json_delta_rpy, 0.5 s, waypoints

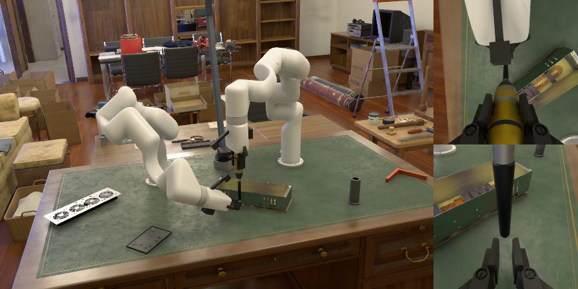R 508 -91 75, -25 84 -48, 96 28 0, 16. L 499 -64 245, 0 0 -100, -98 -19 0, 33. Camera 1867 -446 856, -91 20 -36, 23 97 -5

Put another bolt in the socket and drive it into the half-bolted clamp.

{"right": {"position": {"x": 5.5, "y": -15.7, "z": -0.9}, "rotation": {"roll": 0.1, "pitch": 0.0, "yaw": 0.1}}, "left": {"position": {"x": 0.0, "y": 0.0, "z": 0.9}, "grip": 0.00}}
